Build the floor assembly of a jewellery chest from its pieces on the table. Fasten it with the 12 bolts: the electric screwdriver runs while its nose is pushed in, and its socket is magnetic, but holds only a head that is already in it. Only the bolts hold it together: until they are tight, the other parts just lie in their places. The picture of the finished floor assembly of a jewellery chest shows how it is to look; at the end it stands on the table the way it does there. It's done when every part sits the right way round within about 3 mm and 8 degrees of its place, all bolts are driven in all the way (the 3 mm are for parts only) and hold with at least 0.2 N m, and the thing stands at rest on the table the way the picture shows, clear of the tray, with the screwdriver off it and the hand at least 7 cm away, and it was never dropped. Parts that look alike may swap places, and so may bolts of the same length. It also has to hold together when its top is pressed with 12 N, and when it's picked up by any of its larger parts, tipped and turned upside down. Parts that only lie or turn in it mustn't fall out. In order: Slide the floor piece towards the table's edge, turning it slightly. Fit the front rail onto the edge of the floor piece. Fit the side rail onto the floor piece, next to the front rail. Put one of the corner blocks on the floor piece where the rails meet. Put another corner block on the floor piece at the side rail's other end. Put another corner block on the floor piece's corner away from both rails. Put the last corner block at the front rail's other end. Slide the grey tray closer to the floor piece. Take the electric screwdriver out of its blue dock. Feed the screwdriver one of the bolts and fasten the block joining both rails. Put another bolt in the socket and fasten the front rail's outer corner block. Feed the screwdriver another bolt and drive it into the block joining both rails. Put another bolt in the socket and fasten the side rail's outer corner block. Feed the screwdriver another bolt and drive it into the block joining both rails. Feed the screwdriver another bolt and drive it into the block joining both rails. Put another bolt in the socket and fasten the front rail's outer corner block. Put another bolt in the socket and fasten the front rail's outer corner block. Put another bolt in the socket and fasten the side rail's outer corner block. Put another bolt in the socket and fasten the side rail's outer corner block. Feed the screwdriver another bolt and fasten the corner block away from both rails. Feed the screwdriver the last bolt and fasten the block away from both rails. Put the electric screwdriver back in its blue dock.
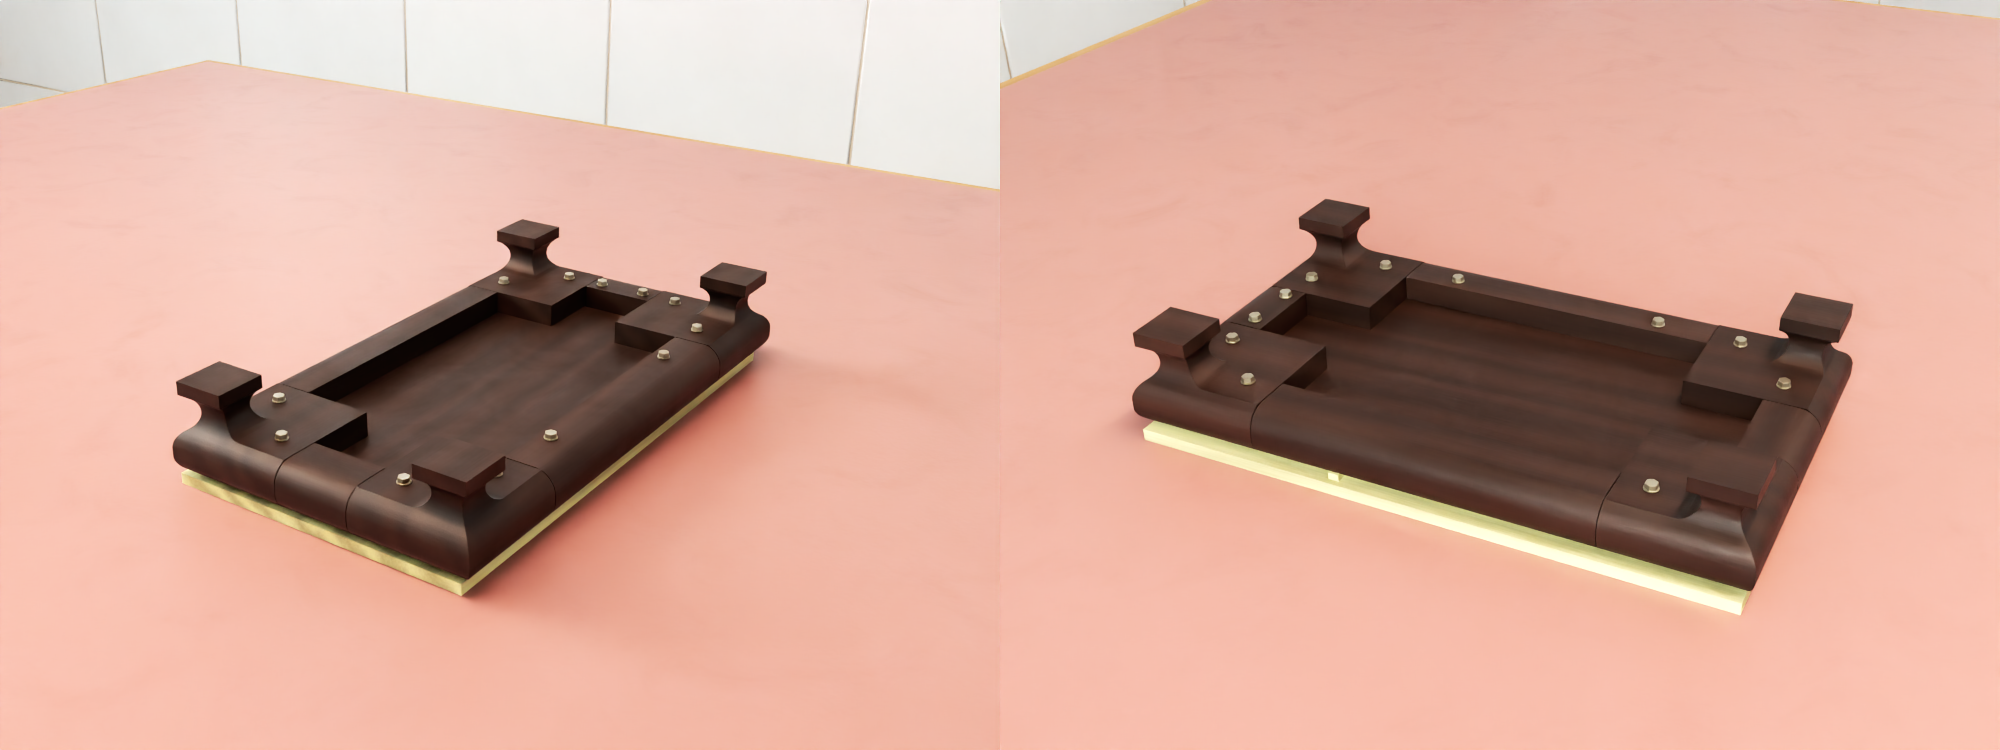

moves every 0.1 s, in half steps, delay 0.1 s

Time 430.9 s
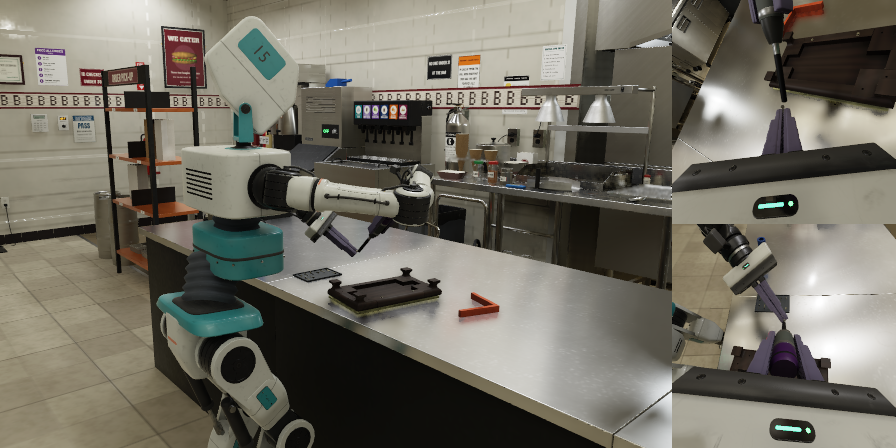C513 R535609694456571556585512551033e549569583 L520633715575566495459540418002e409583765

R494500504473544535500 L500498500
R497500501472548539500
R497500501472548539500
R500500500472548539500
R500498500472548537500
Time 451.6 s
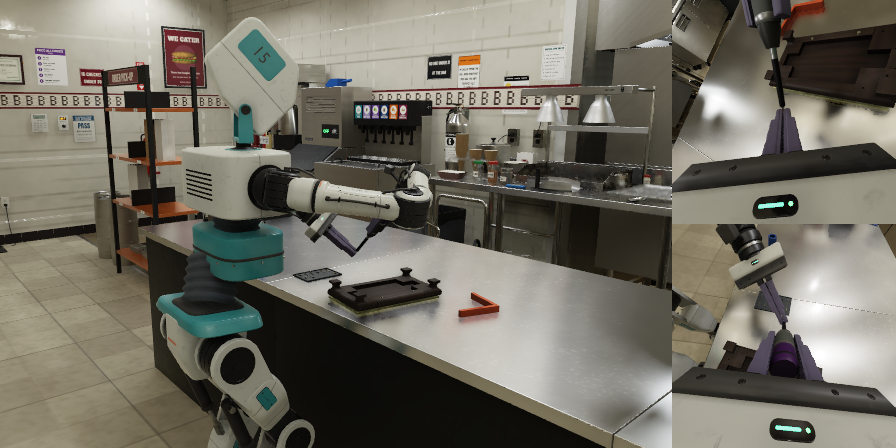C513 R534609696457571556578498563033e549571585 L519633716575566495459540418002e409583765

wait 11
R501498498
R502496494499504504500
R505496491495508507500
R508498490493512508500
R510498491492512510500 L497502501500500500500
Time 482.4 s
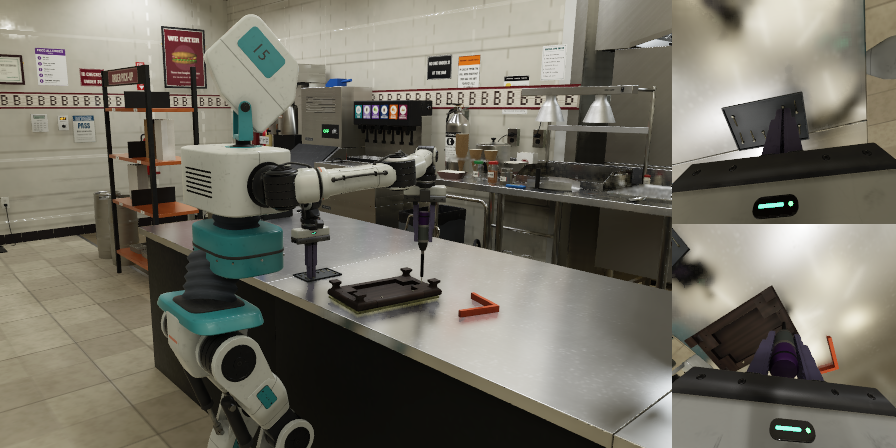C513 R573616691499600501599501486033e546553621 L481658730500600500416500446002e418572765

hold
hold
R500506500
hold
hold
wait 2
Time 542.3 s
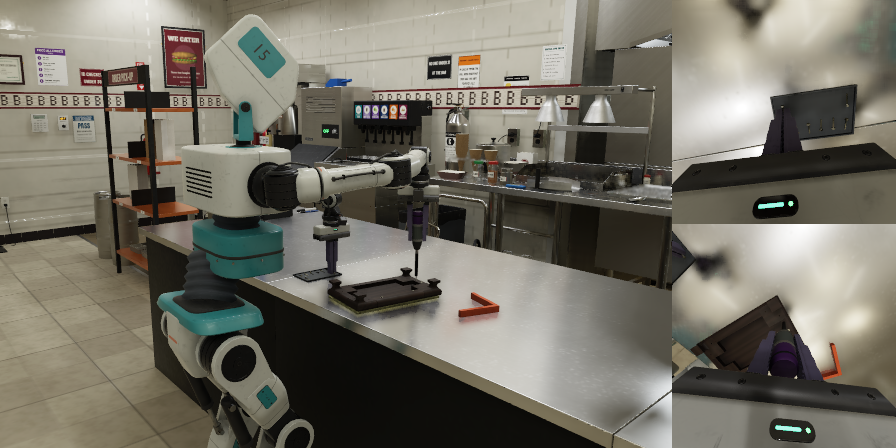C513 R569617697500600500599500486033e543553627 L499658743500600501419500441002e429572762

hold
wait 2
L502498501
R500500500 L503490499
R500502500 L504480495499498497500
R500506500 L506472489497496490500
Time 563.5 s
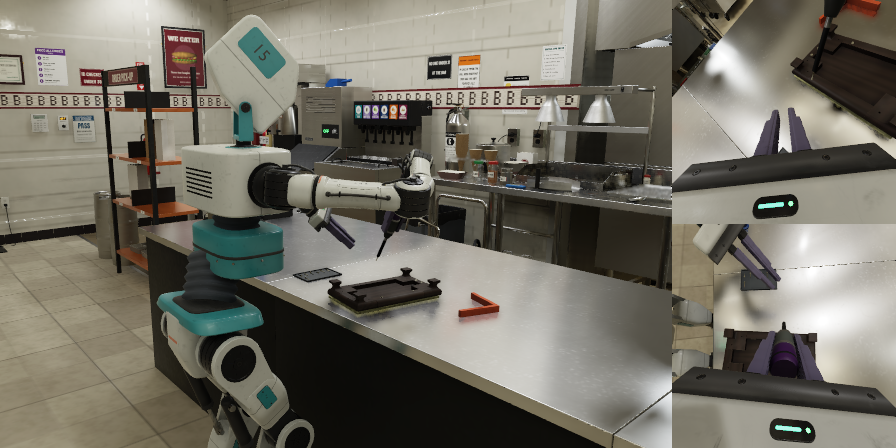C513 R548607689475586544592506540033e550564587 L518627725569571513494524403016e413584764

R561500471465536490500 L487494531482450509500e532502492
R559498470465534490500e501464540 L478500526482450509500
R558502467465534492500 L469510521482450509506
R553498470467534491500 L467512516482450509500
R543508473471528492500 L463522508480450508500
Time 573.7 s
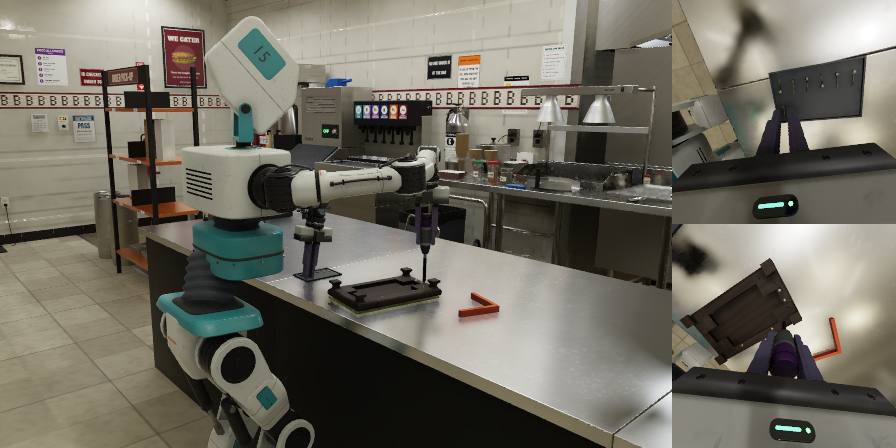C513 R572615675500600501599501486033e550554604 L479656722488599490581516557012e420589761

R500506500 L500506500500500500495
R500506500
R500508500
hold
hold
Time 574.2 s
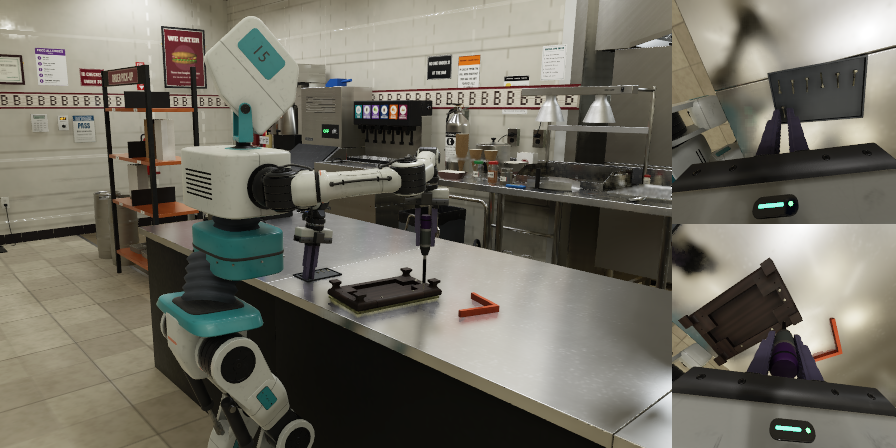C513 R572616675500600501599500486033e550555604 L479657722488599490581516556012e420589760

L501502498
hold
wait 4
L502500501498498499500
L502500501501498498500
L501502503503498497500
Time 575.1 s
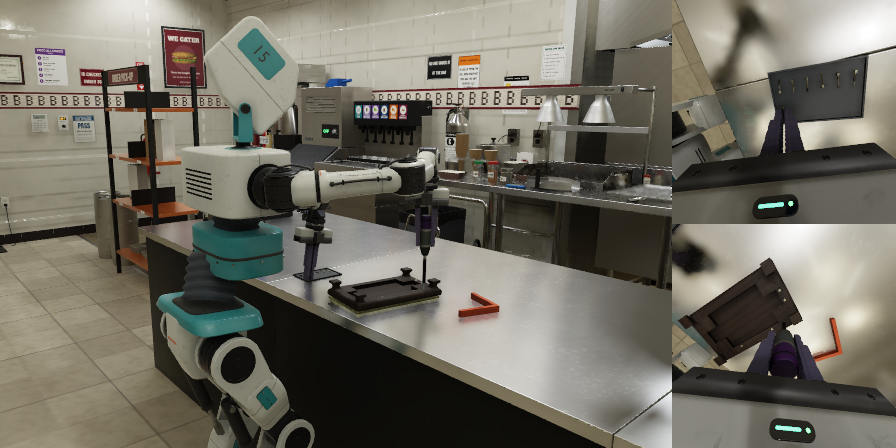C513 R572616675500600501599500486033e550555604 L479657722488599490581515557005e419589760

L501502503504498495500
L501502503508498490500
L501504503512498485500
L503506503510500484500
L503508503508500490495
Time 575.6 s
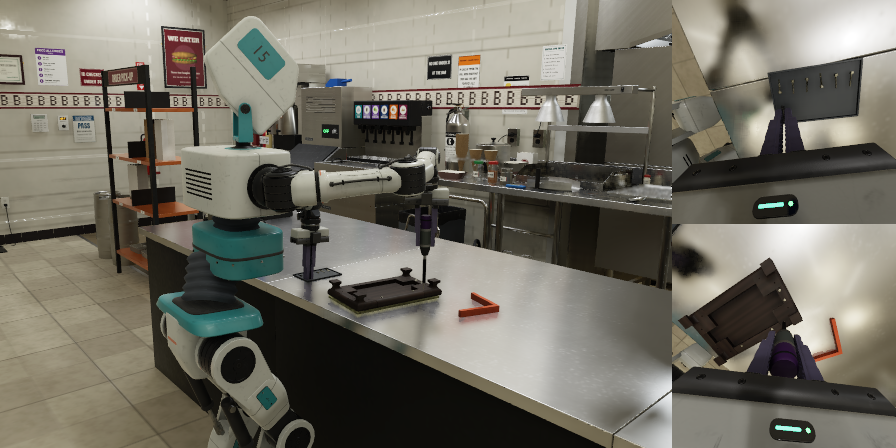C513 R572616675500600501599500486033e550555604 L479657722497600497581504559005e417589761

L501508503504500495500
hold
hold
hold
hold
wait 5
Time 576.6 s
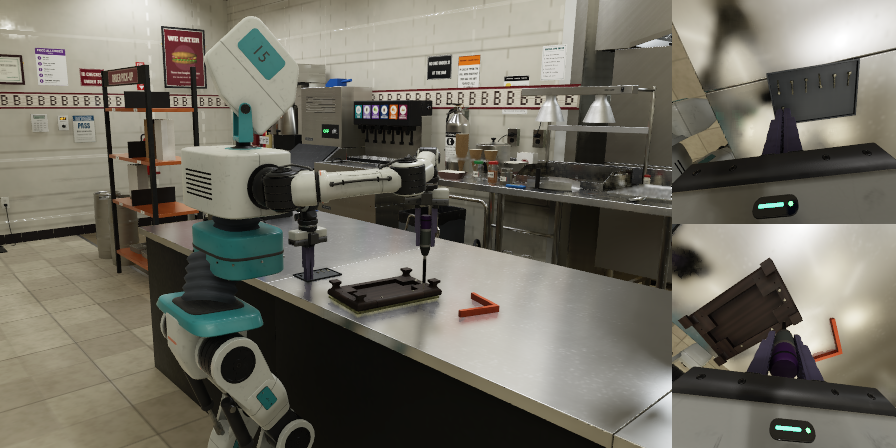C513 R572616675500600501599500486033e550555604 L479658723501600499581500559002e415589762

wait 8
R500504500
R500502500
R500498500
R500496500
R499494502
hold
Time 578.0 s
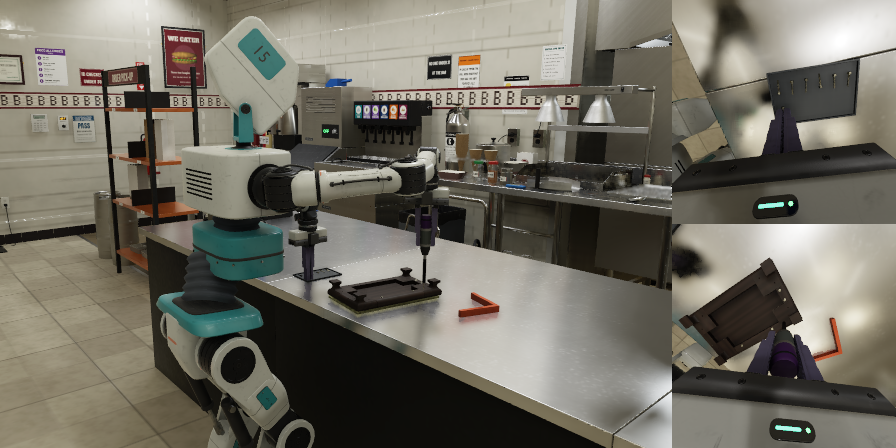C513 R572616675499600501599501486033e550555604 L479658723501600499581500559002e415589762

hold
R500498500
R500502500
R500506500
R500506500
R500506500
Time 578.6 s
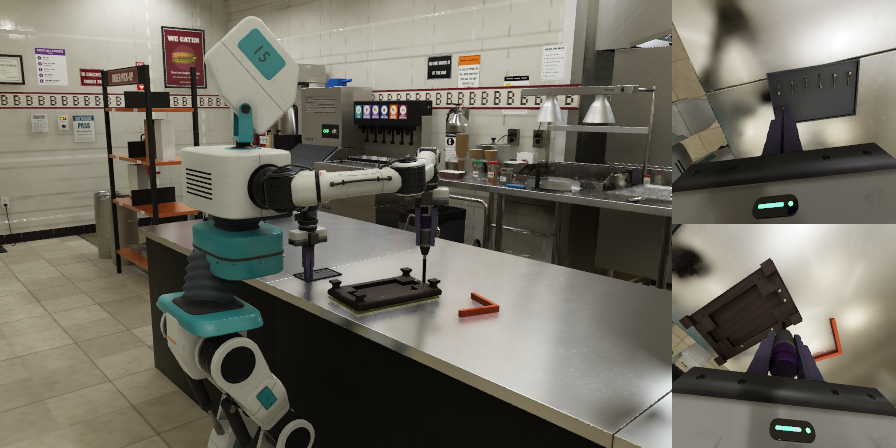C513 R572616675500600501599501486033e550555604 L479658723501600499581500559002e415589762

hold
R500506500
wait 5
R500502500
R500498500
R500496500
R499494502
hold
hold
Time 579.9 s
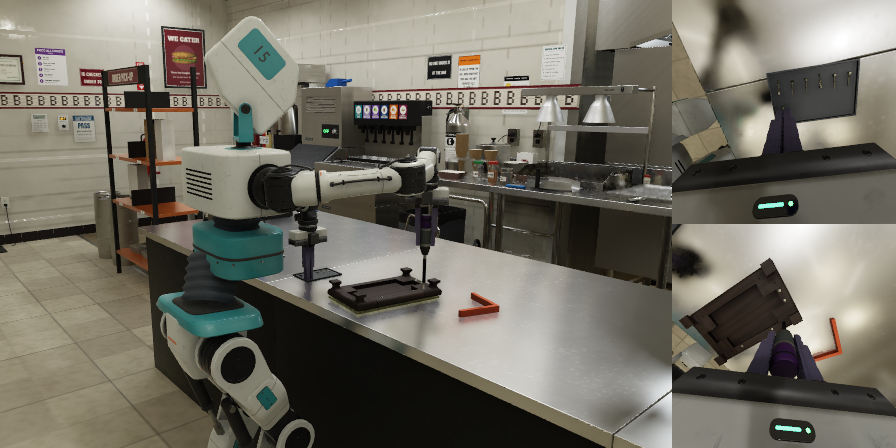C513 R572616675499600501599501486033e550555604 L479658723501600499581500559002e415589762

R500500500
R500502500
R500504500
R500506500
R500508500
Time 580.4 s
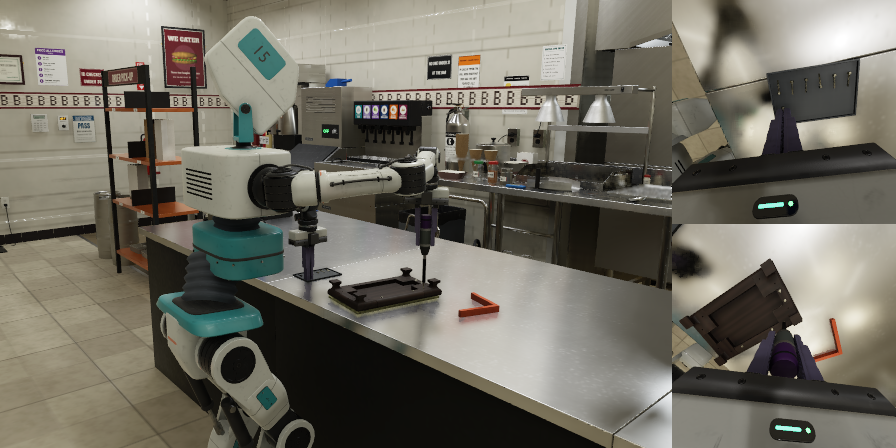C513 R572616676500600501599501486033e550555604 L479658723501600499581500559002e415589762

hold
R500508500
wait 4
R500504500
R500498500
R500490500
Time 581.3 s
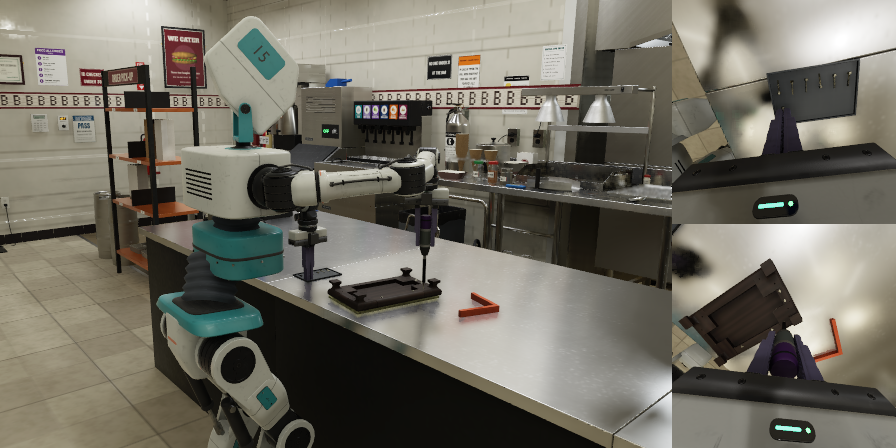C513 R572616676500600501599500486033e550555604 L479658723501600499581500559002e415589762

R500482500
R500474500
R500478500
R502486501
hold
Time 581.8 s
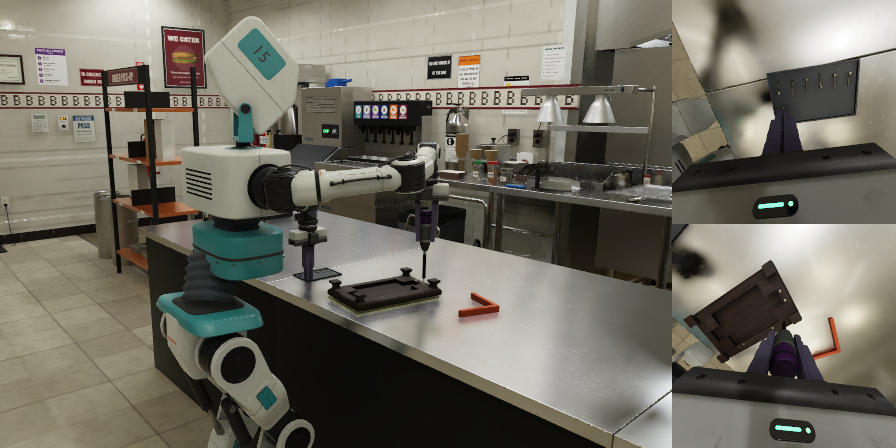C513 R572612675499600501599501486033e549553604 L479658723501600499581500559002e415589762

R500496500
hold
hold
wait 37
R500504500
R500508500
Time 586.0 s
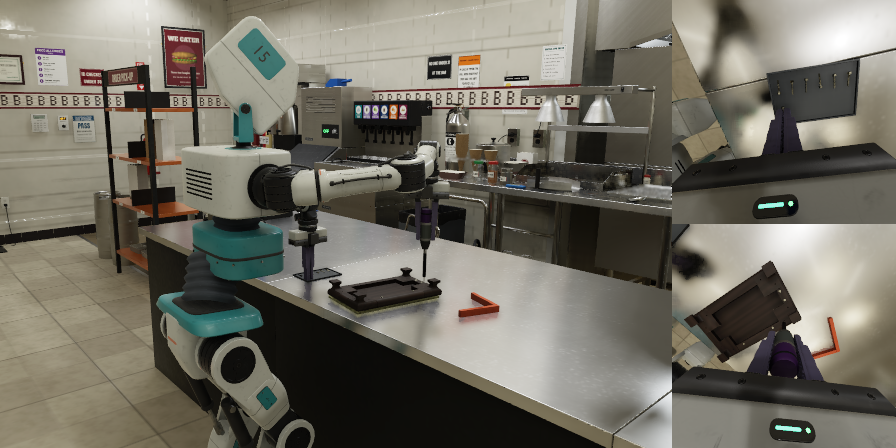C513 R572611675499600501599501486033e549553605 L479658723501600499581500559002e415589762

R501512498
R500512500
R502512501
R502510501
R500508500
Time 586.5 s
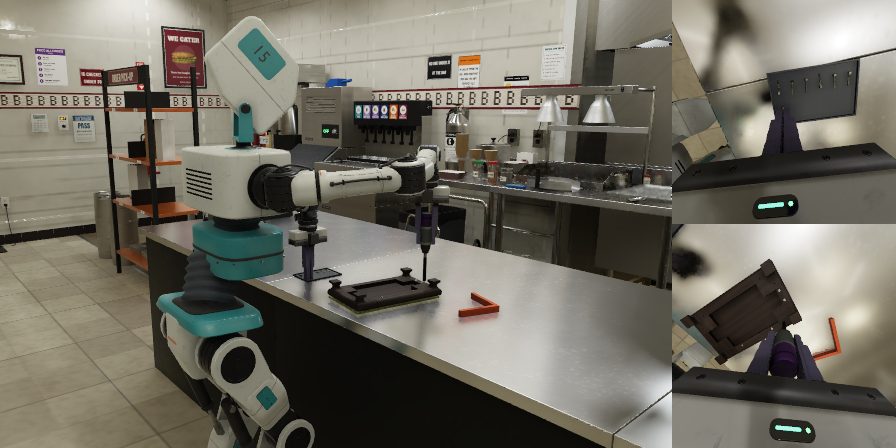C513 R573615675500600501599501486033e550554604 L479658723501600499581500559002e415589762

R500506500
R500506500
R498508499
hold
hold
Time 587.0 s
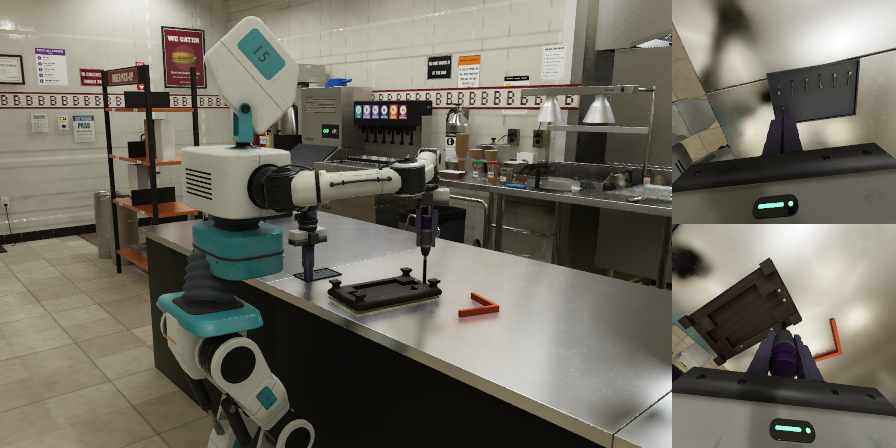C513 R572617675499600501599501486033e550555604 L479658723501600499581500559002e415589762

hold
hold
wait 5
L502500501
R499500502 L502492501
R499504502 L504482499503504499500
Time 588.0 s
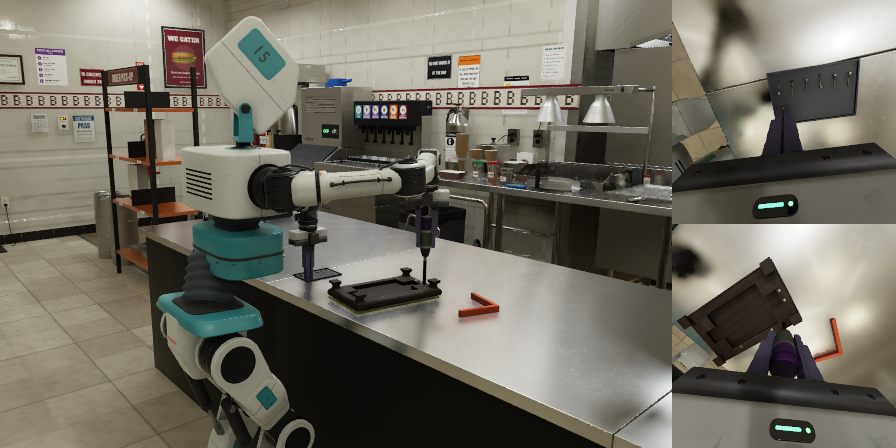C513 R572617675499600501599501486033e550556604 L479658723501600499581500559002e415589762

R500506500 L506476500503512497500
R500508500 L510474501506518496500
R500508500 L513478500506524494500
R500508500 L517484500509532493500
R500510500 L521488501509536493500
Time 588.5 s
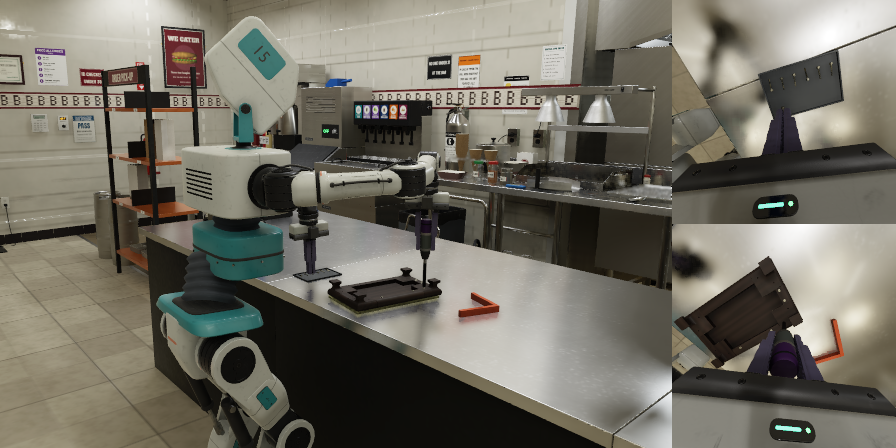C513 R572619675499600501599501486033e550556604 L482652723505600503589494545002e416587762

R500514500 L522490499510536491500
R500514500 L522490499512536491500
R500514500 L520488498512538491500
R500514500 L522490497510538491500e503484503
L522490497510536491500
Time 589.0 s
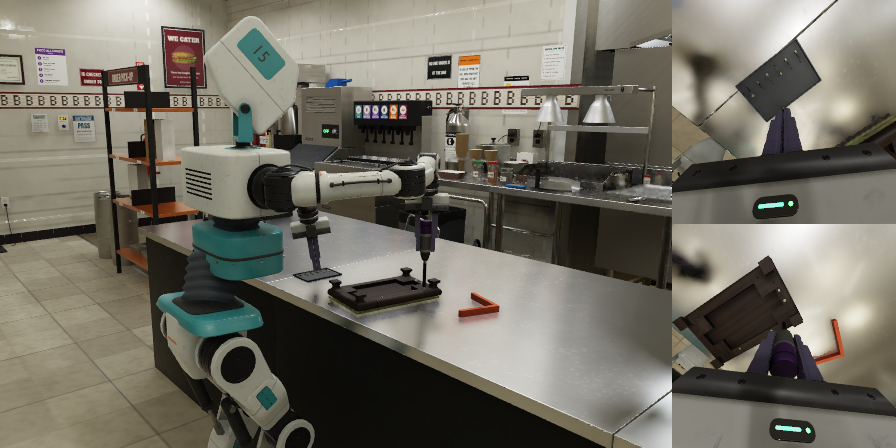C513 R572620675500600500599500486033e550557604 L488649723516598510598483510002e419585762

L522490497510536491500
R500512500 L522492497510538491500
R500512500 L522490497510538491500
L522490497510536491500
R500512500 L522490497510536491500
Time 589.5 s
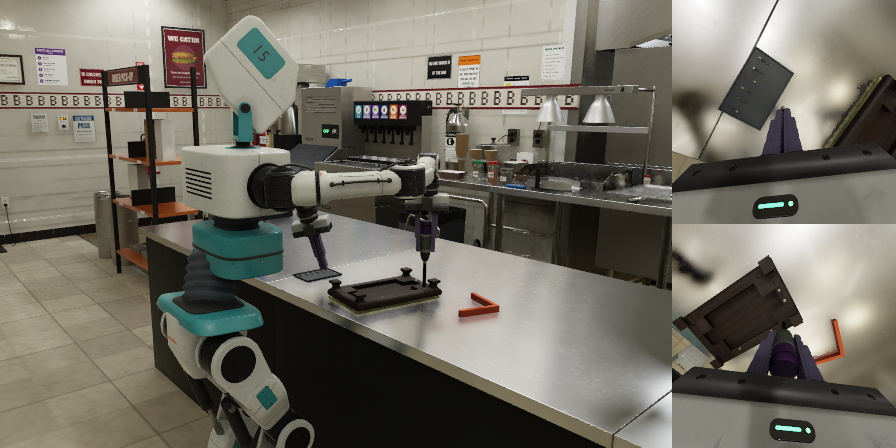C513 R572621675500600500599500486033e550557604 L494646722528595511593475473002e418582763

L522490497512538491500
R500512500 L523490495512538491500
L523490495510536491500
R500512500 L523488495510536491500
L521488495510538491500e492484506
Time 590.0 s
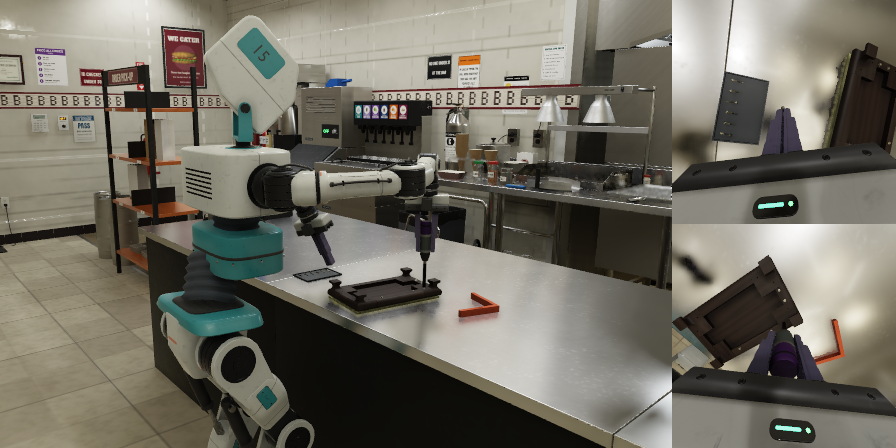C513 R572621675500600500599500486033e550557604 L499643721540591509575473440002e417580764

R500512500 L521490495510538491500
R500512500500500500500 L521492495510536491500
L521492495510536491500
L521492495510538491500
R501514498 L521490495509538493500
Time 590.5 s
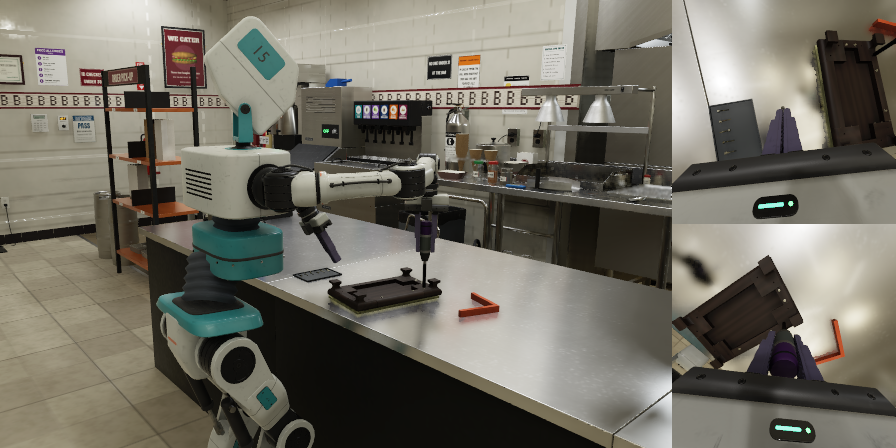C513 R572621676500600500599500486033e550557605 L505640719550587502546475415002e414577765

L522488493512536491500
L522488493512536491500
L521490495510536491500e494484504
L519490494510538491500
L519490494510538491500
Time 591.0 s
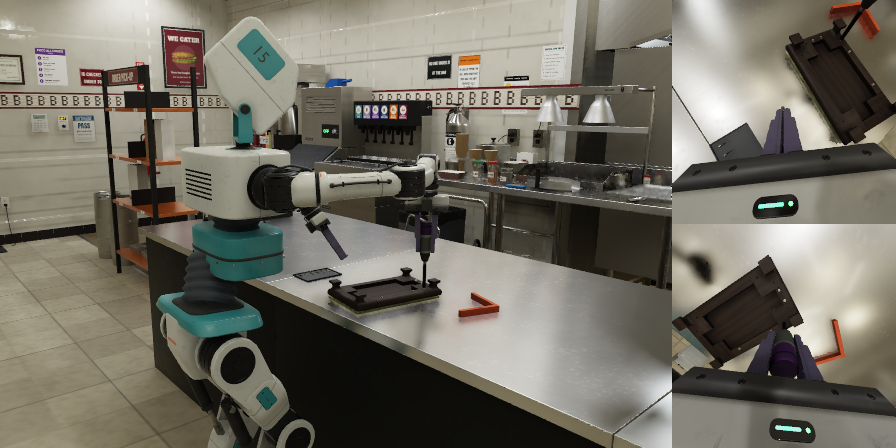C513 R572621675500600500599500486033e550557604 L511637717556582492512482402002e412574766

L519492494509538493500
L519492494510538491500
L520490492510536491500
L517490493512536491500
L517492493512534491500
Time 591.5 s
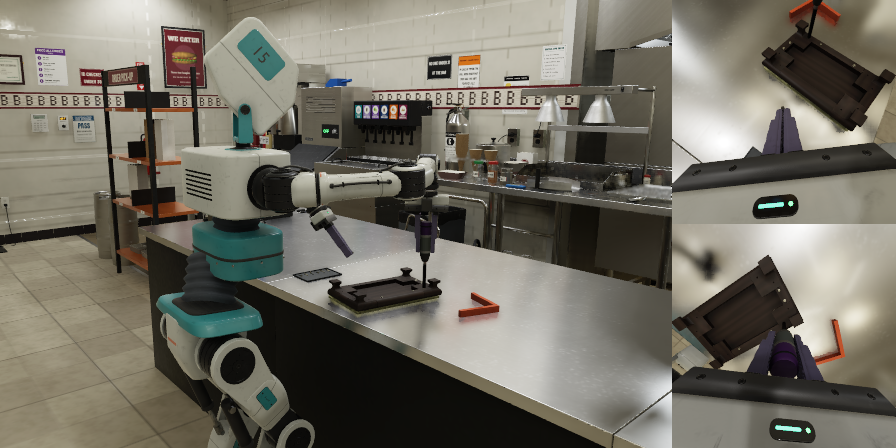C513 R572621675500600500599500486033e550558604 L516635716557579479476492403002e412571767

L515492493509530493500e509486499
L512494496506524496500
L509498499503518497500
R502514501 L504500499
L503498499501502498500
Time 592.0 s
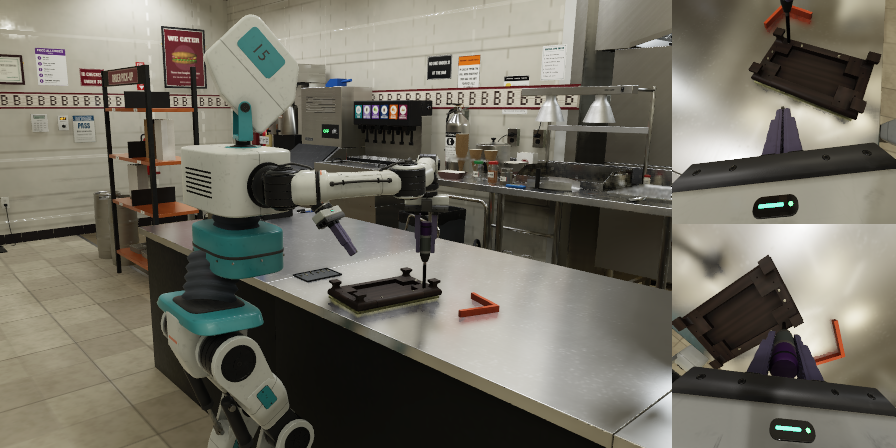C513 R572621675500600500599500486033e550557604 L519633714556578471454500411002e414569767

R500512500
L500502500
hold
hold
hold
